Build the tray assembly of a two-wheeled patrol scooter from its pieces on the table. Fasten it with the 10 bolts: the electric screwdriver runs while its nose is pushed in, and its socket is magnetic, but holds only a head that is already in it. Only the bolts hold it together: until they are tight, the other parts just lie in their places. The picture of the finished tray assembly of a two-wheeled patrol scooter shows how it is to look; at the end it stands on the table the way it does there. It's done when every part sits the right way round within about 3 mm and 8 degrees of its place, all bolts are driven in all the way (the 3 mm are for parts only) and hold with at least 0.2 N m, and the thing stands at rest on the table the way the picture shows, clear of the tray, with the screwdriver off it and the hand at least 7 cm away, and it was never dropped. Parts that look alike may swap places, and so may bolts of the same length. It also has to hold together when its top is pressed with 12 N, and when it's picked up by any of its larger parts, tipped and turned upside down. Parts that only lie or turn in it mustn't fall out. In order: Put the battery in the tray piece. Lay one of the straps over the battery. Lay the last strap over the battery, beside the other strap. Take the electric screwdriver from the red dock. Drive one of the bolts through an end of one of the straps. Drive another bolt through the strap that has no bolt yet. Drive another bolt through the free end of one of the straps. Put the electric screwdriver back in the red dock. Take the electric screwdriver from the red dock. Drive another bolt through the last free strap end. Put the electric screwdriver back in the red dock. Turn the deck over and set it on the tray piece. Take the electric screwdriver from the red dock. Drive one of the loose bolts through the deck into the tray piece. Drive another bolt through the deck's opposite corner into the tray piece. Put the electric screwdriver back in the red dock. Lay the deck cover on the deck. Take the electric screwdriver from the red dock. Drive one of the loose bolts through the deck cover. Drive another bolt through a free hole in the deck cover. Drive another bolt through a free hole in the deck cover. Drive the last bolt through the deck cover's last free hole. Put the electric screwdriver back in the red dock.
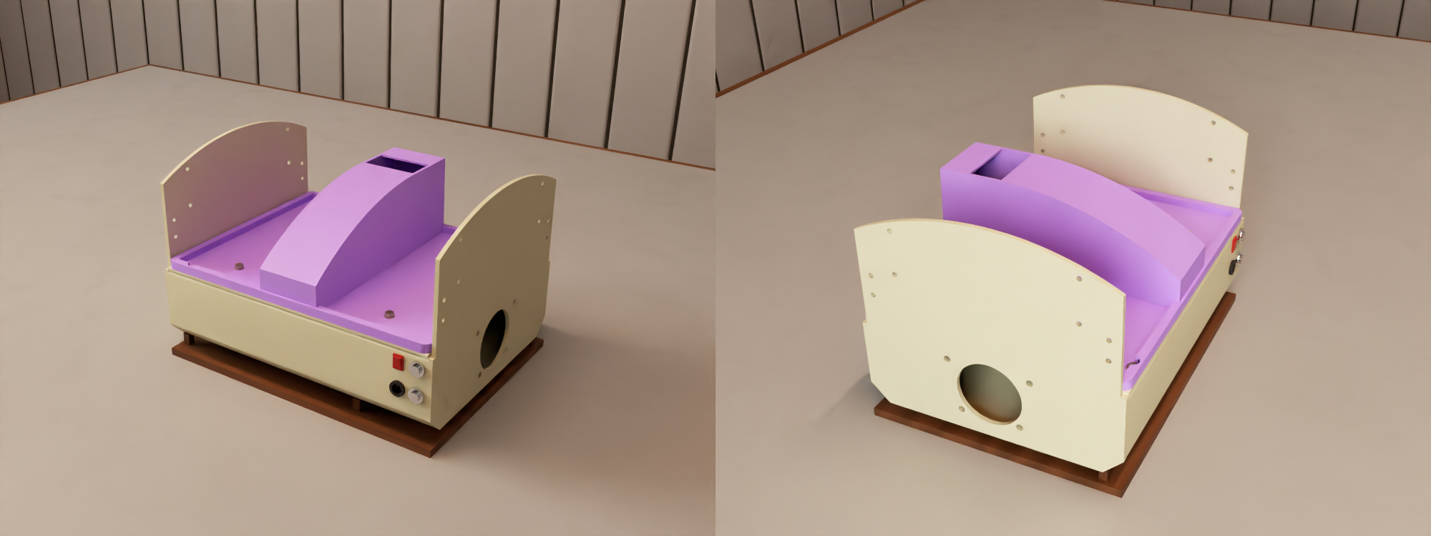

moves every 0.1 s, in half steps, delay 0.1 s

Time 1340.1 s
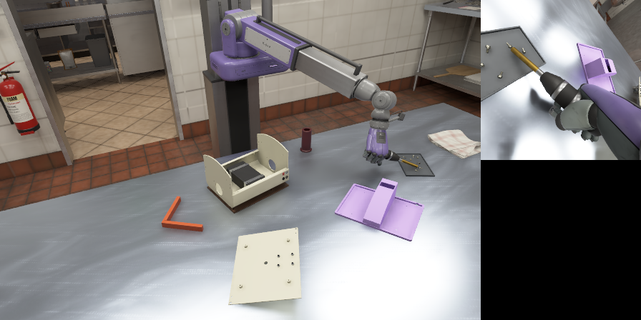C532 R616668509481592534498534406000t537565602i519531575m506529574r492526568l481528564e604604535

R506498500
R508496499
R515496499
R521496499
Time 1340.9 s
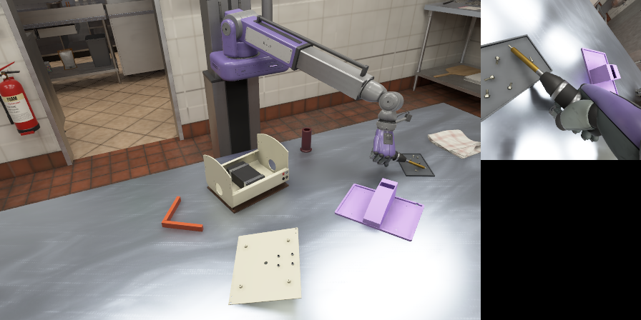C532 R622668508482592534498534406000t537565602i519531575m505529574r492526568l481528564e609605534

hold
hold
hold
hold
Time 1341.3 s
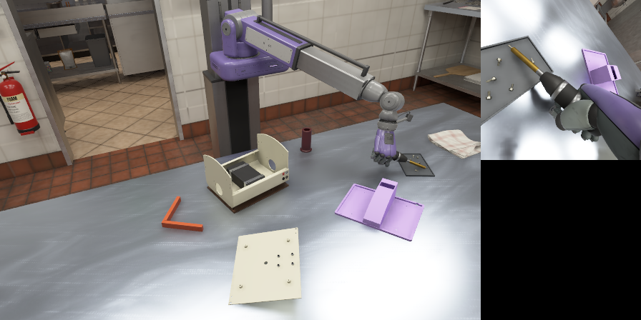C532 R622668508482592534498534406000t537565602i519531575m506529574r492526568l481528564e610605534

hold
hold
hold
R500494500m500499499
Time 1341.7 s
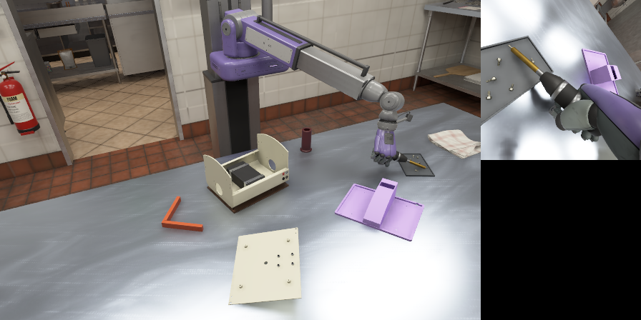C532 R622668508482592534498534406000t537565602i519531575m506529574r492526568l481528564e610605534

R503494501
R504496501
R506496500m499500499r499503484
R506496500
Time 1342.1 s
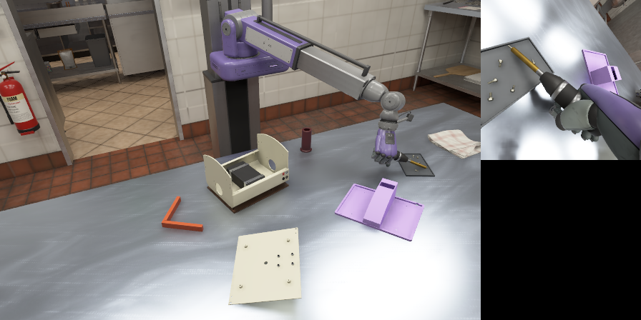C532 R623668508482592534498534406000t537565602i519531575m506528574r492526568l481528564e611605534

R504496501
R498496501
hold
hold
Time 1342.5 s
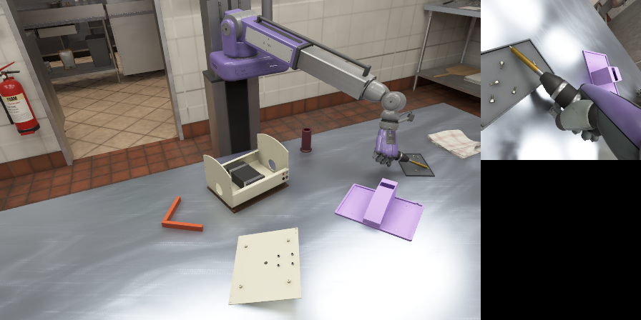C532 R623668508482592534498534406000t537565602i519531575m505529574r491526568l481528564e611605534

Rm501500498
Rr500503485
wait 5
R496496501m500501499
R492494503
R487492505i500499477
R484490503
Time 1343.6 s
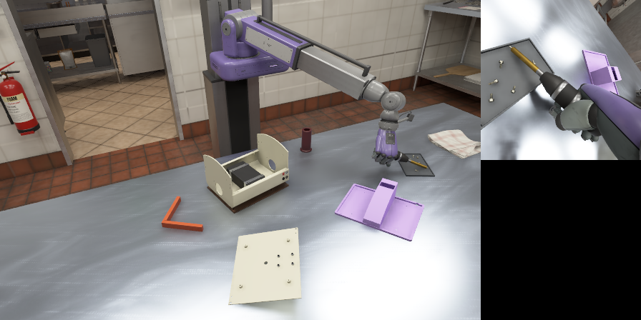C532 R623668508482592534498534406000t537565602i519531575m506529574r492526568l481528564e610605534

R486490503
R490494501
hold
R498496501m500500498
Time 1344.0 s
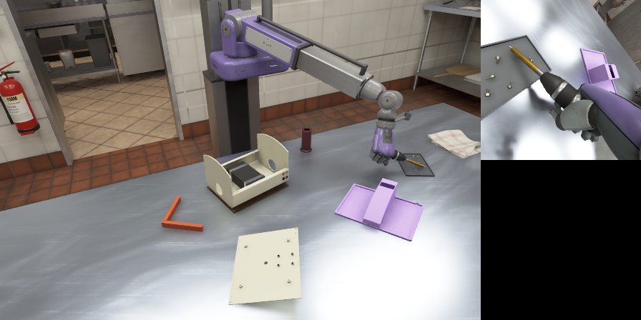C532 R621667508482592534498534406000t537565602i519531575m506529574r492526568l481528564e609604535

hold
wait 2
Rm500499499r500503485
hold
hold
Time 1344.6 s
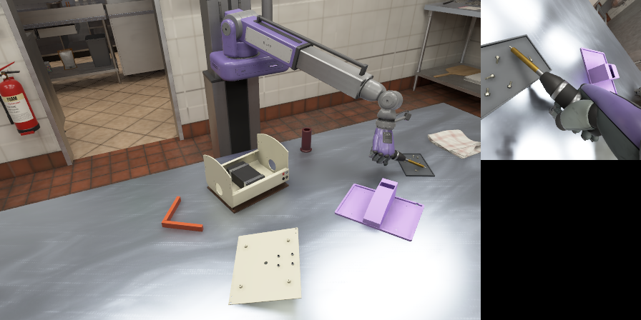C532 R621667508482592534498534406000t537565602i519531575m506528574r492526568l481528564e609604535

hold
hold
hold
Ri501499477
Rm500500498
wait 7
Rm500501499
hold
hold
hold
hold
hold
hold
Rm500500498
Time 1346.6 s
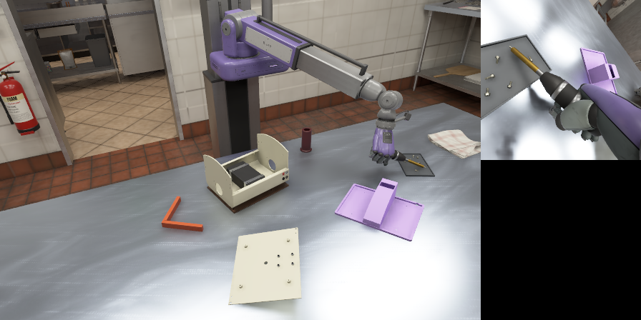C532 R621667508482592534498534406000t537565602i519531575m505529574r492526568l481528564e609604535

hold
hold
hold
Rm500499499
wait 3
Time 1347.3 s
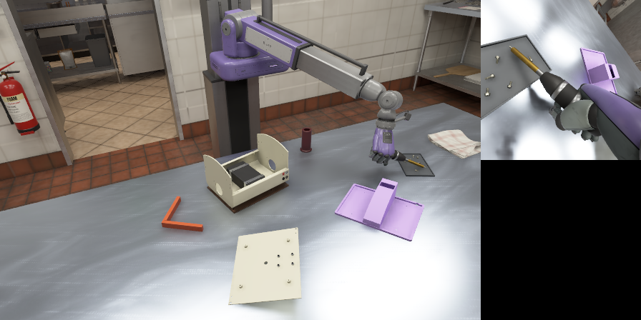C532 R621667508482592534498534406000t537565602i519531575m505528574r492526568l481528564e609604535

hold
hold
hold
Rm500500498
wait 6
Ri500499477
Rm501501499
hold
hold
hold
hold
Rm500500498
hold
hold
Rm499500499
hold
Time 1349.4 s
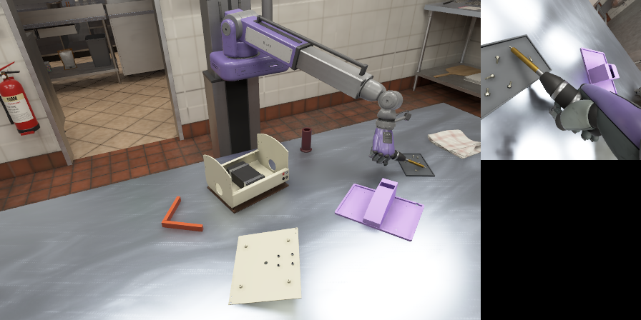C532 R621667508482592534498534406000t537565602i519531575m506529574r492526568l481528564e609604535

hold
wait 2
R496492499i501499477
R494484500
R485474501501502502500
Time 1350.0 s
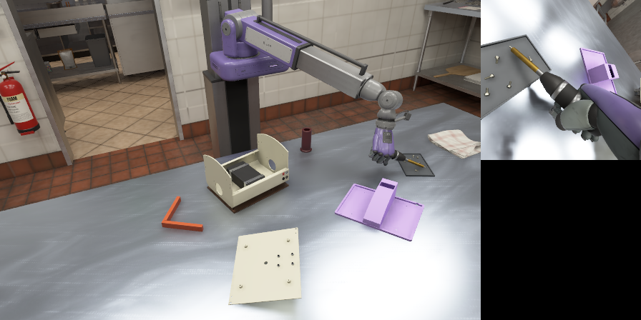C532 R620666508482592534498534406000t537565602i519531575m505529574r492526568l481528564e608603535

R471460501501502504500m501499498
R451446500503504508500
R430436499504504511500
R415436499505506515500
